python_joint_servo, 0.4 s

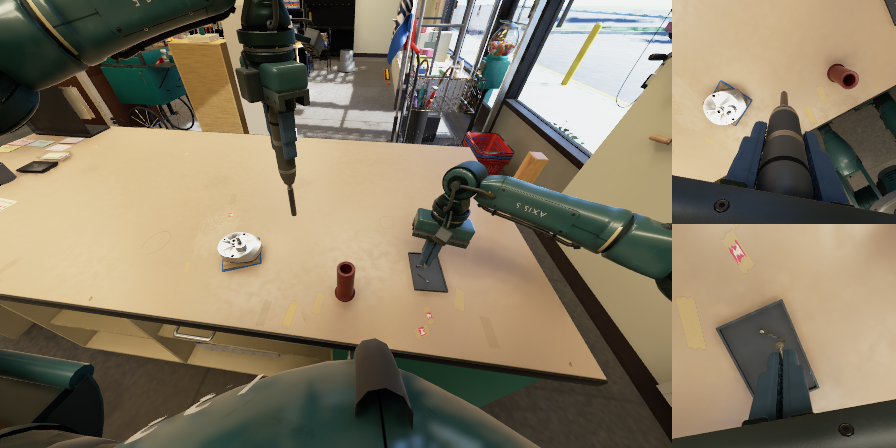R joints 76 36 -84 87 -93 86 -122, 486 -152 59, -11 9 -99, 13 99 8, 2. L joints 113 33 -89 87 -71 104 12, 472 149 327, -1 1 -100, -71 -71 0, 32. Torso joints 335. Base. Camera 111 11 507, 72 10 -69, 14 -99 0
right.servo_j([1.320, 0.620, -1.472, 1.517, -1.625, 1.509, -2.134])
right.gripper.move(0.002)
left.servo_j([1.976, 0.572, -1.556, 1.523, -1.233, 1.820, 0.210])
left.gripper.move(0.032)
torso.move(0.335)
base.move(0.000, 0.000, 0.000)

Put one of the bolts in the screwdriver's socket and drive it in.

right.servo_j([1.262, 0.491, -1.351, 1.291, -1.344, 1.538, -2.022])
right.gripper.move(0.003)
left.servo_j([1.977, 0.572, -1.556, 1.522, -1.232, 1.821, 0.211])
left.gripper.move(0.000)
